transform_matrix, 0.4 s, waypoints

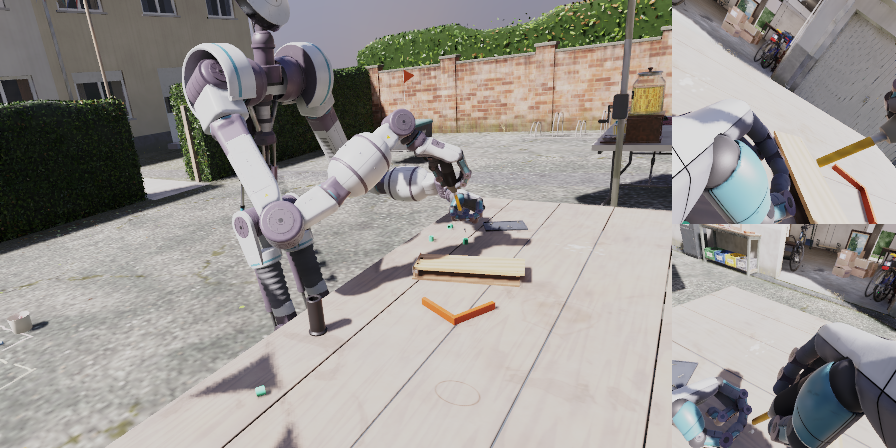R 563 193 1019, -3 37 -93, 98 19 4, 25, tips 22 36 153, 33 80 153, 8 82 153. L 571 258 869, 12 -91 -39, -99 -14 2, 0, tips 25 -50 133, 28 -64 134, 9 -56 79. Base. Camera 1133 -1066 1352, -61 73 -31, 78 61 -11
right matrix: -0.193 0.981 -0.032 0.563 0.908 0.191 0.372 0.193 0.371 0.042 -0.928 1.019; gripper: 0.025; thumb: 0.022 0.036 0.153; index: 0.033 0.080 0.153; middle: 0.008 0.082 0.153
left matrix: 0.070 -0.990 0.119 0.571 -0.379 -0.137 -0.915 0.258 0.923 0.019 -0.385 0.869; gripper: 0.000; thumb: 0.025 -0.050 0.133; index: 0.028 -0.064 0.134; middle: 0.009 -0.056 0.079
base: 0.000 0.000 0.000

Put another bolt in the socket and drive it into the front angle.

right matrix: -0.198 0.980 -0.034 0.562 0.909 0.196 0.367 0.194 0.367 0.042 -0.929 1.020; gripper: 0.011; thumb: 0.024 0.062 0.144; index: 0.032 0.070 0.150; middle: 0.008 0.067 0.147
left matrix: 0.068 -0.991 0.116 0.570 -0.374 -0.133 -0.918 0.256 0.925 0.019 -0.380 0.870; thumb: 0.025 -0.055 0.131; index: 0.028 -0.062 0.133
